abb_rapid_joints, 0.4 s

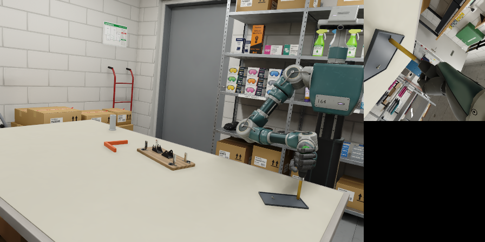R joints 22 28 -68 117 -46 -66 -14, 511 -17 140, 87 -49 -10, 48 87 -10, 0, tips 35 65 102, 20 39 66, 5 38 67, -9 34 61, -22 33 58. Torso joints 701. Base. Camera 1482 225 420, -79 -58 -18, -60 79 9
MoveAbsJ [22.3,28.4,-67.7,117.1,-45.7,-66.0,-13.8], vmax, fine, tool0;
g_MoveTo 0.0;
Set_thumb [35.0,64.7,102.2];
Set_index [20.3,38.9,66.3];
Set_middle [5.1,37.8,66.5];
Set_ring [-9.1,33.8,60.8];
Set_little [-22.4,32.7,58.5];
Set_torso [700.7];
Set_base [0.0,0.0,0.0];

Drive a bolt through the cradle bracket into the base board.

MoveAbsJ [24.2,39.0,-70.2,121.5,-42.6,-51.8,-10.5], vmax, fine, tool0;
g_MoveTo 0.4;
Set_thumb [33.9,64.7,101.9];
Set_index [21.0,46.0,56.5];
Set_middle [5.2,45.2,59.7];
Set_ring [-9.8,42.0,55.6];
Set_little [-22.1,39.6,50.1];
